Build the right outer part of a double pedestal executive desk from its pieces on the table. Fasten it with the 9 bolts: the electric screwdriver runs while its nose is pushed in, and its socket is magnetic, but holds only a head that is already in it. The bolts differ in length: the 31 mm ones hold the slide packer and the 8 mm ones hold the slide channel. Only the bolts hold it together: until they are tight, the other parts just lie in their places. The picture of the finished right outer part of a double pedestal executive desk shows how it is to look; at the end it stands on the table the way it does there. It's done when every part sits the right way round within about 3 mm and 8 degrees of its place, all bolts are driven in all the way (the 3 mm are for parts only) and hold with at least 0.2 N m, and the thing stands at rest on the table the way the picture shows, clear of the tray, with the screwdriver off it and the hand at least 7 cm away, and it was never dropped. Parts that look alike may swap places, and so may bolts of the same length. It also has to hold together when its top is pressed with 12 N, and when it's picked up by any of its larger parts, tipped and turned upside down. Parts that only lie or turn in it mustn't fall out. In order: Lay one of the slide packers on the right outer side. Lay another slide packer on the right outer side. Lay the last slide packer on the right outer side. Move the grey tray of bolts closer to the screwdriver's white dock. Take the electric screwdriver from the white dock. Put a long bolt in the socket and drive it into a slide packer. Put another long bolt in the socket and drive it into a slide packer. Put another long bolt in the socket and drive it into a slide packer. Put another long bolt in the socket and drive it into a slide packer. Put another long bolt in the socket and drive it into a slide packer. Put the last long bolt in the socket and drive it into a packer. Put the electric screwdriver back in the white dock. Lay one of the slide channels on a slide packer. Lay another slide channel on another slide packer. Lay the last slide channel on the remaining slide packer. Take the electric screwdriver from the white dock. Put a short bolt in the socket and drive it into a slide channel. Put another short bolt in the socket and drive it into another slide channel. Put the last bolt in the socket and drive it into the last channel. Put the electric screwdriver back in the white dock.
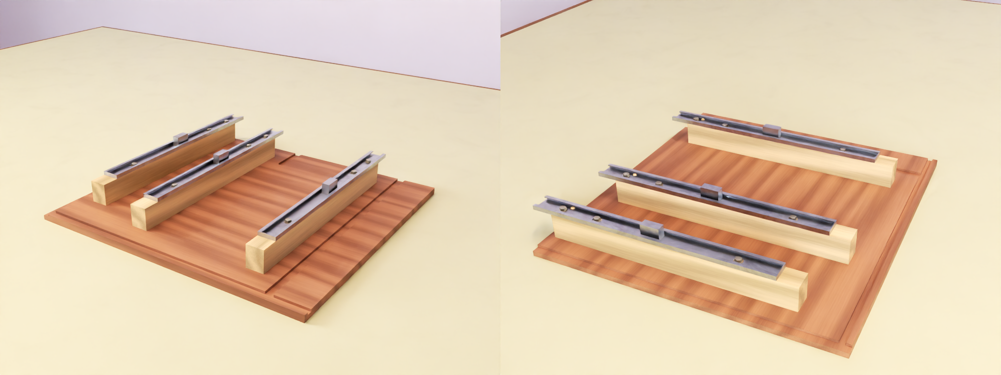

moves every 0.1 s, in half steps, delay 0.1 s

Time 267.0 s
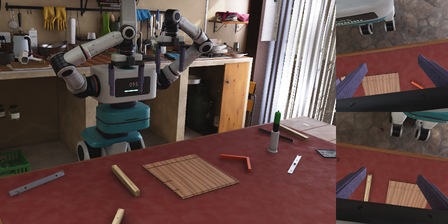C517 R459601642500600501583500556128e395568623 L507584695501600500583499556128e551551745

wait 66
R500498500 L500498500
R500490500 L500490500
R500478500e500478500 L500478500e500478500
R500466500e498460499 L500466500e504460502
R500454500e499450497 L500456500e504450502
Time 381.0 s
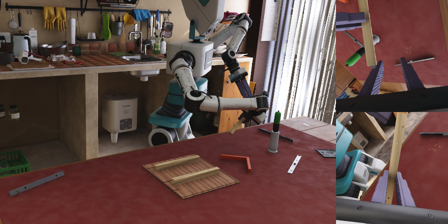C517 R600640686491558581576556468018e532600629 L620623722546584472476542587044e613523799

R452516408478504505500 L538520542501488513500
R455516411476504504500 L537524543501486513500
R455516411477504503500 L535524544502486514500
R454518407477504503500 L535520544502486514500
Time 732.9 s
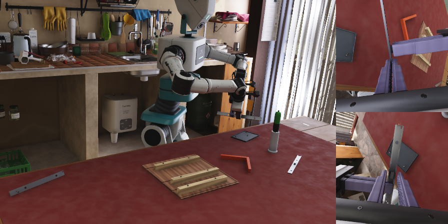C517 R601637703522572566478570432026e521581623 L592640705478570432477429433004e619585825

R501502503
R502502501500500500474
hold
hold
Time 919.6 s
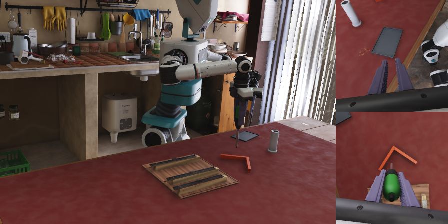C517 R582625627509599514525511404030e500571617 L627652761478573435405500532020e599590865

R417508440498520504500e425508516 L506500529521500492500
R413506445498520504500 L506500529521500492500
R408502452497520503500 L507498527520500494500
R406498455497520503500e425504530 L509498528520500494500e511482494
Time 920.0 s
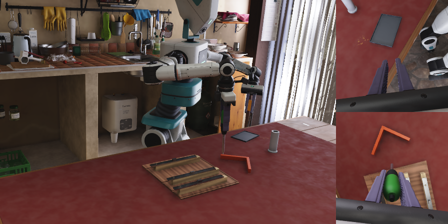C517 R563626614509599511510511401030e482571622 L628652767483583447405500531020e599588865

R405498462497520503500 L509500528522502495500
R404498465498520504500 L511500529522500495500
R402498469498520505500e436506539 L509500528520500494500
R399496476496520505500 L508498530520500494500
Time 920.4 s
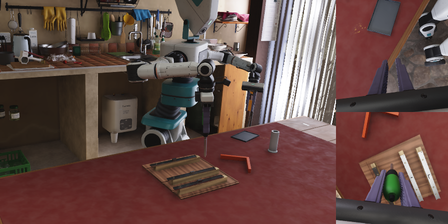C517 R542626605509599508494508401030e467573630 L631652773487591462405500531020e602585864

R398494482496520505500e438506549 L508498530520500494500
R398492489496520505500 L508498530521502492500e509486491
R398492493495520506500 L508498530521502492500
R399490496495520506500 L508498530520500494500
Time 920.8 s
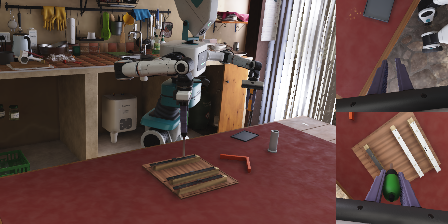C517 R519625601506600503479504402030e452570643 L633651780492597476405500532020e603583862

R408496500498518505500e458502554 L508500530520500494500
R423502505498514505500 L510496526519500493500e509494489
R445512506498510505500e475504537 L509496524518500495500
R466522502497506503500 L508496521515500496500
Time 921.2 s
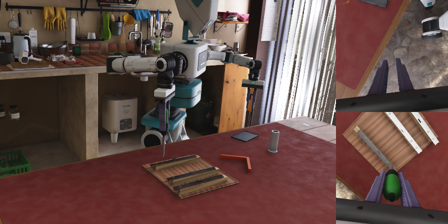C517 R500625602503600500467500406030e444570653 L635650786497600491405500531020e605582860

R484528502 L505500518512500497500
R495524502 L506496516511500496500
R500520500 L504500511507500499500
R502516501
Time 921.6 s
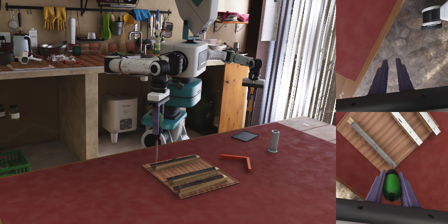C517 R497631602502600498465499406030e443571655 L636650790500600500405500531020e606583859

R502510501 L500500500
R502504501
R502502501
hold
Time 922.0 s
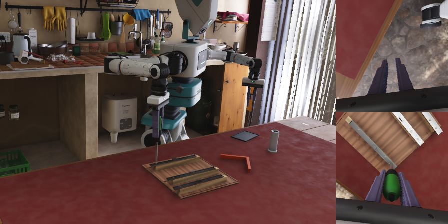C517 R497634602502600498465499406030e443572655 L636650790499600500405499531020e607583859

R500498500
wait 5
R499498502
R499500502
hold
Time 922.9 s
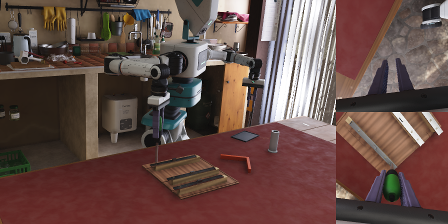C517 R497634602502600498465499406030e443572656 L636650790499600500405499531020e607583859

R500502500
R500502500
R500502500
hold
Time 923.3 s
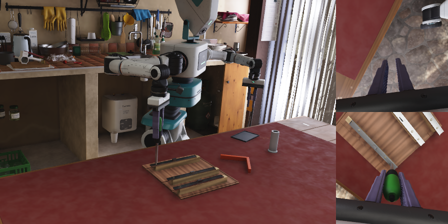C517 R497634602502600498465499406030e443572656 L636650790499600500405499531020e607583859

R500502500
hold
R500502500
R500502500
